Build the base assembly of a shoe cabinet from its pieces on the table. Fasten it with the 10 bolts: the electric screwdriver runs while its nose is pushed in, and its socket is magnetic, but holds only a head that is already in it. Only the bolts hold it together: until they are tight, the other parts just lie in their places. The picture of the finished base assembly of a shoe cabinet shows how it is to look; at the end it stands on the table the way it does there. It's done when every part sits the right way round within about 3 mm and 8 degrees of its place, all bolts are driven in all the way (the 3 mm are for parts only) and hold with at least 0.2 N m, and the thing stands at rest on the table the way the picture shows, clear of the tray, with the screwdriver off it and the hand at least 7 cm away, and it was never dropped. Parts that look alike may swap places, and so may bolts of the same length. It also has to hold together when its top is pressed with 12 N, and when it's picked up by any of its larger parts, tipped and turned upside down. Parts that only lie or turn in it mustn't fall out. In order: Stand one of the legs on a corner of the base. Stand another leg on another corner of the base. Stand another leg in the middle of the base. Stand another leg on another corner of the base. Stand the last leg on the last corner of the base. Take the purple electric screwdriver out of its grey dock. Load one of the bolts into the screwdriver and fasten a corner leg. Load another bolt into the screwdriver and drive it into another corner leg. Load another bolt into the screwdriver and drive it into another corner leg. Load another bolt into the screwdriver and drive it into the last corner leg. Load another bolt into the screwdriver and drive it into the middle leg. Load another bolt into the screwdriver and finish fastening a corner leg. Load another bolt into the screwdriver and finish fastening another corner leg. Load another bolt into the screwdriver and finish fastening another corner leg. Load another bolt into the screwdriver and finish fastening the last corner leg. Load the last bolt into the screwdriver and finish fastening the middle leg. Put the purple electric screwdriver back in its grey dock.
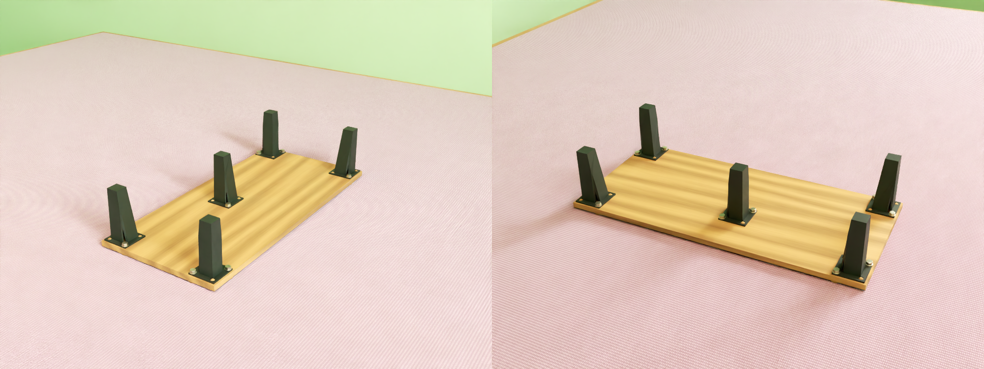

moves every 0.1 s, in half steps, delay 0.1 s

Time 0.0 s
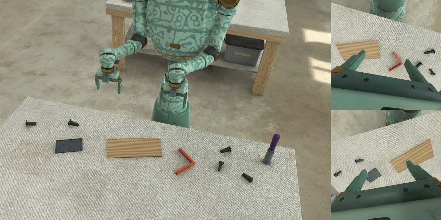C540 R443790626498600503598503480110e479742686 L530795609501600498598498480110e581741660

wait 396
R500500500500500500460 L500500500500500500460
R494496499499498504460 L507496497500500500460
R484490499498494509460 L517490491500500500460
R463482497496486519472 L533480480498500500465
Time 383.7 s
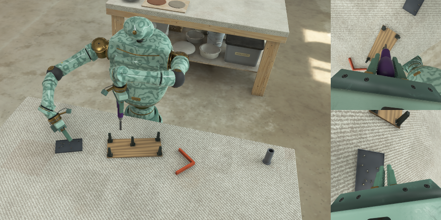C540 R393845580545588483550459424008e358792664 L461786583500600502460498592035e530746602

R474522525527488558500
R475518521522490553500
R479512516517492546500
R486506511510494531500
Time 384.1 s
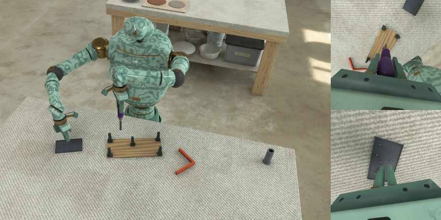C540 R388850585512599500564492424008e360788658 L461786583500600502460498592035e530746602

R493502507505498517500
R499500504503498507500
hold
R502498502500500500500
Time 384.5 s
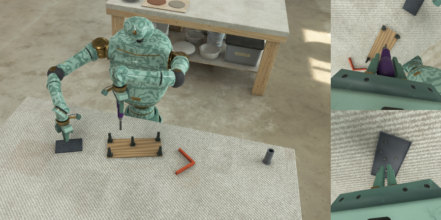C540 R386850586500600504566503425008e362787654 L461786583500600502460498592035e530746602

hold
hold
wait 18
R500500502
R500504502
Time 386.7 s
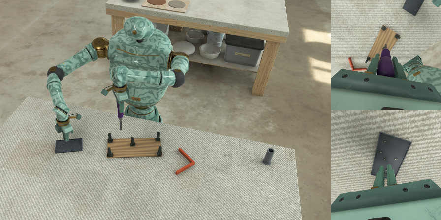C540 R386850586500600504566503425008e362787654 L461786583500600502460498592035e530746602

R500512502
R500522502
R498532502
R498534502
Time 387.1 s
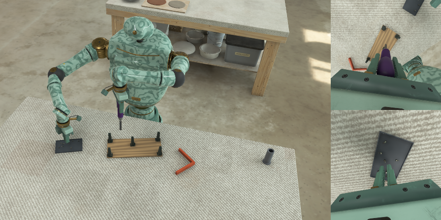C540 R386855586500600504566503425008e363789654 L461786583500600502460498592035e530746602

R500530502500502500500
R500520502
R500510502
R502506502
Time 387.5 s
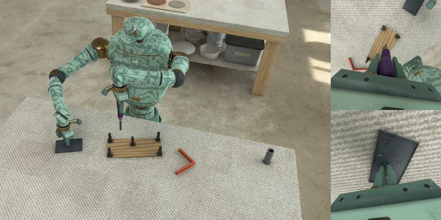C540 R386860586500600504565503424008e364791654 L461786583500600502460498592035e530746602

R502504502
hold
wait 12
R500500500500500500492
hold
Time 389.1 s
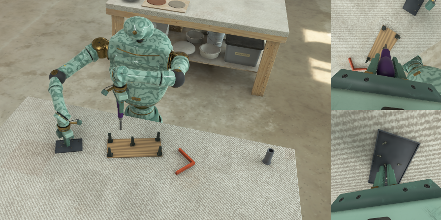C540 R386861586500600504565503424008e364792654 L461786583500600502460498592035e530746602

hold
R500500502
hold
hold
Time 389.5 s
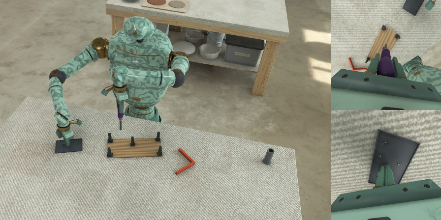C540 R386861586500600504566503424002e364792654 L461786583500600502460498592035e530746602

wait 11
R500498500
R500492502
R502482502
R506470501497500496500
R514460501496500489500
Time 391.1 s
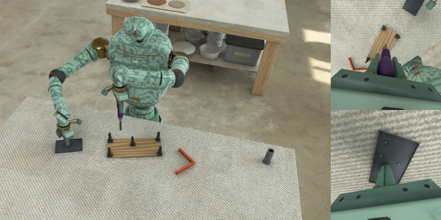C540 R386859586501600504565502424002e363790655 L461786583500600502460498592035e530746602

R529458505493500475500
R542464508489500461500
R559474511485502450500
R570476515483506442500
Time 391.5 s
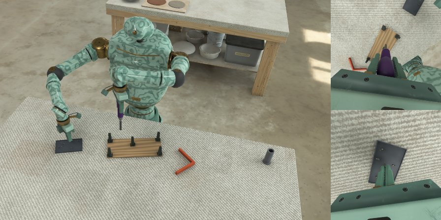C540 R394850587521598497564483425002e358790661 L461786583500600502460498592035e530746602

R574476517482508438500
R574476515482510436500e482528554
R574474513484514436500
R571474511486520437500
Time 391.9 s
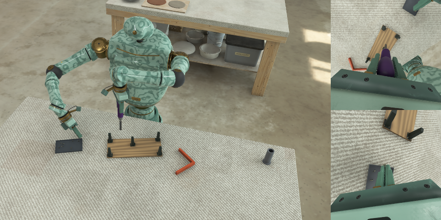C540 R408846590556581484547453425002e355795670 L461786583500600502460498592035e530746602

R571474511488524437500
R571472511490528437500
R571472509495532440500
R571474509499536441500
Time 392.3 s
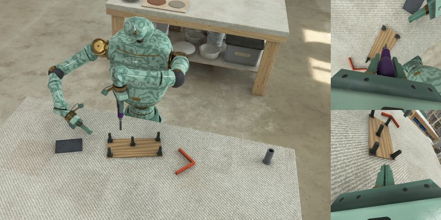C540 R424838592583543464502433426002e356806683 L461786583500600502460498592035e530746602

R569476511503540442500
R565478512508544446500
R565480510512546447500
R563482509517546448500
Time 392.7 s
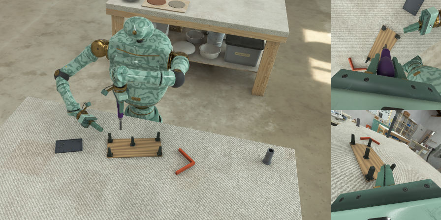C540 R438833594580511440455445430002e363819693 L461786583500600502460498592035e530746602

R560482507521548451500
R558484505526546454500e548544505
R556486504527542460500
R550488497526536467500
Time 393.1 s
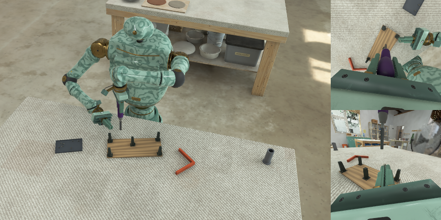C540 R450830594557499418419478445002e373829695 L461786583500600502460498592035e530746602

R542488486520528476500
R534492475514516485500
R526492467507508493500
R518492468
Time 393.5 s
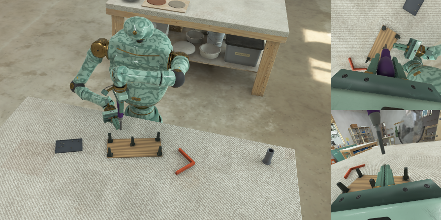C540 R458828590541502409409499459002e384835688 L461786583500600502460498592035e530746602

R510494478
R504496487
hold
R502498500
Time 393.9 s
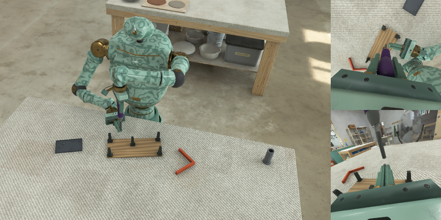C540 R460827585541502409409499459002e385835684 L461786583500600502460498592035e530746602

hold
hold
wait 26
L498500509
L497502515
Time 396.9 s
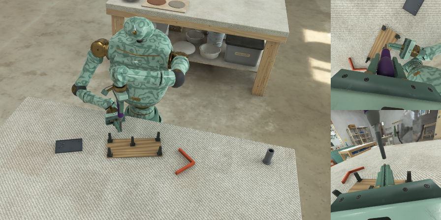C540 R460827585541502409409499459002e385835684 L461786584500600502460498592035e530746602

L497502515
L496502513
L498502509
L499502504
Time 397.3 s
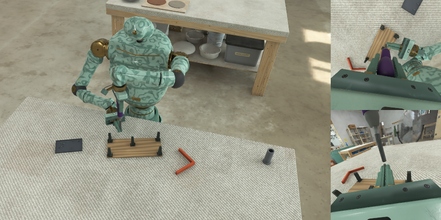C540 R460827585541502409409499459002e385835684 L460787586500600502460498592035e530747602

L501502504
L503504504
L501502504
hold
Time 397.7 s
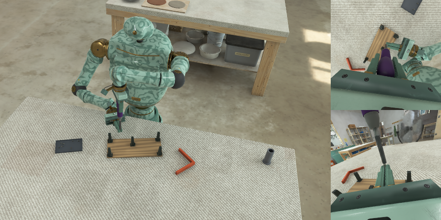C540 R460827585541503409409499459002e385835684 L460788587500600502460498592035e530747602

L499500506
L499500506
L501500506
L501500506
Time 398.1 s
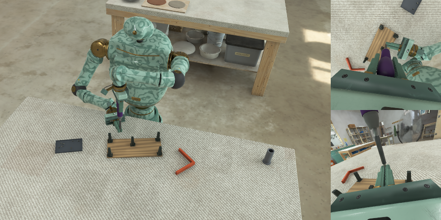C540 R460827585541503409409499459002e385835684 L460788587500600502460498592035e530747602

L499502504
R500496502500500500500 L496502501
R500496502504500501500
R500494502509500504500 L502500500500492500500
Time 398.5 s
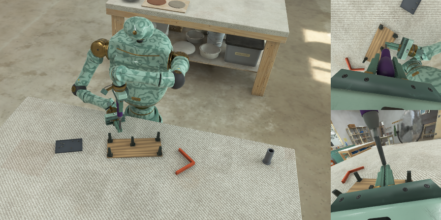C540 R460827585541503409409499459002e384834683 L460788588501600503460498592035e530747602

R500496502513500506500 L504500499500458500500
R500496502516500507500 L504502497500424500500e499520496
R498496502518500507500 L502502500500404500500
R498498502515500505500 L500500502498398500500
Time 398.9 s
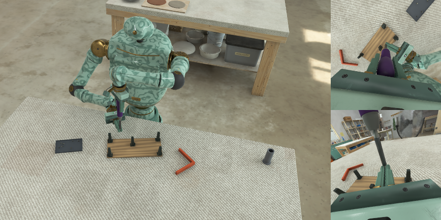C540 R460827585540515410409499459001e381829677 L460788587499600503429498570035e530750601

R499498504509500504500 L500502502500396498500
R500498502 L502500500500398500500
L502500500500398500500e495524495
R500496502498500498500 L502500500500406500500
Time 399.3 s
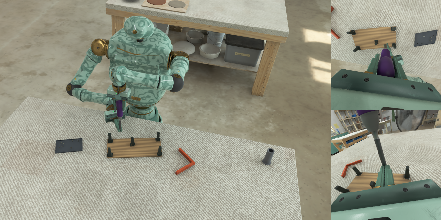C540 R460827586540522411409499459001e380827675 L460789587498600502401498511035e529753601

L500500500500442500500
hold
hold
hold
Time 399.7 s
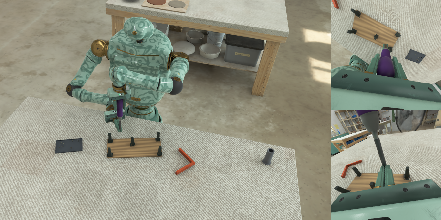C540 R460827586540521411409499459002e380828675 L460789587497600501406498467035e528756600

L500500500500504498500
L500498502498536498500
L500496502498574500500
L500496502500596500500
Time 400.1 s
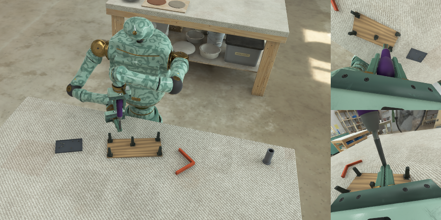C540 R460827586540521411409499459002e380828675 L460789587498600501403498477035e528755600

L500498502500602500500
L500498502498602500500
L502498502498600500500
L502498500500598500500
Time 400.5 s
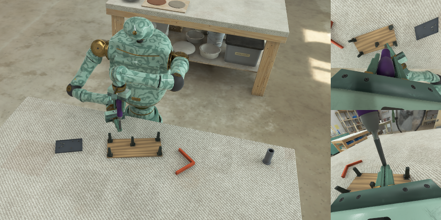C540 R460827586540521411409499459001e380828675 L460789587499600502417498556035e530749601

L500500500500596498500
L500500502498564498500
L500498502498524500500
hold
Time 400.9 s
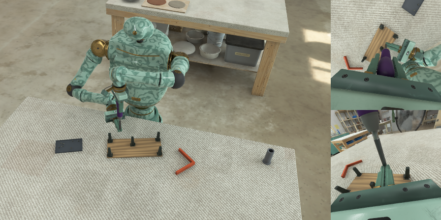C540 R460827586540521411409499459001e380828675 L460789588500600503460497592035e530747602

hold
hold
hold
hold
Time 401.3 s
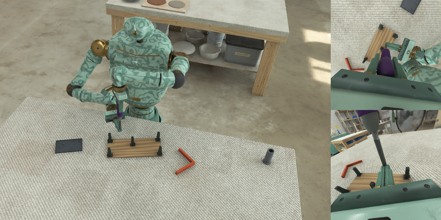C540 R460827586540521411409499459001e380828675 L460789587500600503460497592035e530747602

hold
hold
hold
hold
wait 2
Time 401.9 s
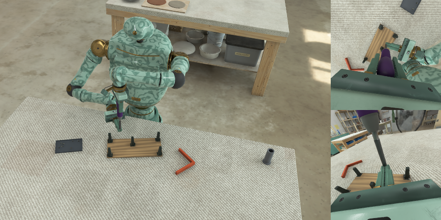C540 R460827586540521411409499459001e380828675 L460789587500600503460497592035e530747602

hold
hold
hold
hold
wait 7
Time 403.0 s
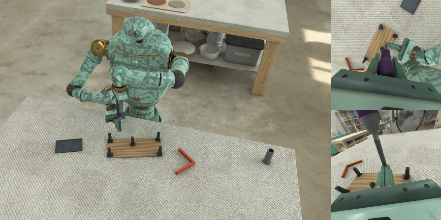C540 R460827586540521411409499459001e380828675 L460789587500600503460497592035e530747602

hold
hold
hold
hold
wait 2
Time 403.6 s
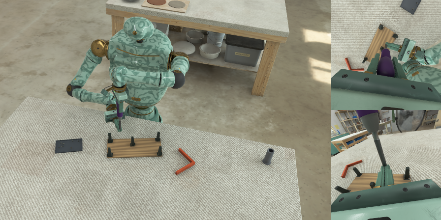C540 R460827586540521411409499459001e380828675 L460789587500600503460497592035e530747602

hold
hold
hold
hold
hold
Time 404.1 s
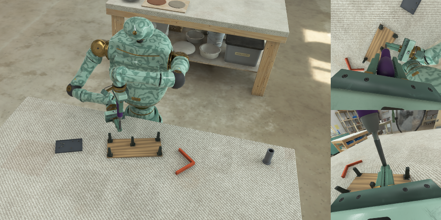C540 R460827586540521411409499459001e380828675 L460789587500600503460497592035e530747602

hold
hold
R500500502500500500514
R500500502500500500508
hold
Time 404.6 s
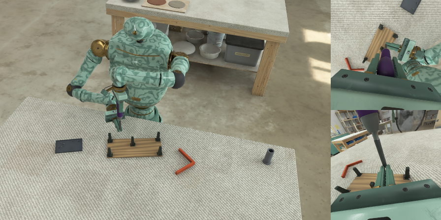C540 R460827586540521411409499459015e380829675 L460789587500600503460498592035e530747602

R500498500
hold
hold
R501498504
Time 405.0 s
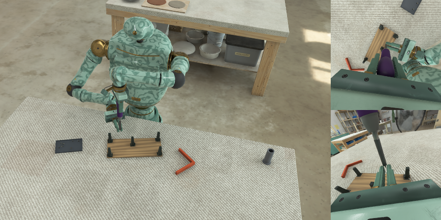C540 R460827586540521411409499459007e380828675 L460789587500600502460498592035e530747602

R500500508
R499502514 L500496502
R500506522502500502500 L500492502
R507514529505500503500 L505488503
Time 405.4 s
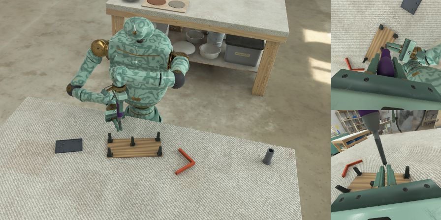C540 R459828588540521411409500459007e379829677 L460789587500600503460498592035e530747602

R528526529509500504500 L515488505500494500500
R552540527515500505493 L534492508500488500500
R575554523520500508500 L557502510500480500500
R589560520522500510500 L576514514500474500500e574526492
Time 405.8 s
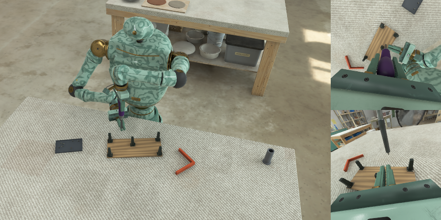C540 R467835593539530413409500459000e388833675 L465787588500600502455498589035e538747601

R591560520524500510500 L589524518502468498500
R585560519522500508500 L593528519502466498500
R568554516518500507500 L595526521502466500500
R549548511513500506500e546502493 L595526521500466500500
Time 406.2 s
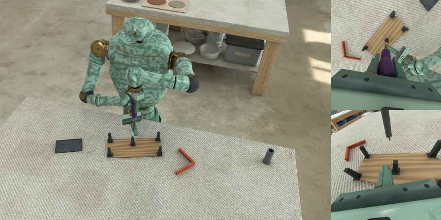C540 R486849597536547419409500459000e405838671 L484793592499600502435498576035e557754602

R529538503 L595526521500464498500
R514530497502498502500 L593526521502464498500
R504520499 L592526522502466500500
R502510500 L585528521502468500500
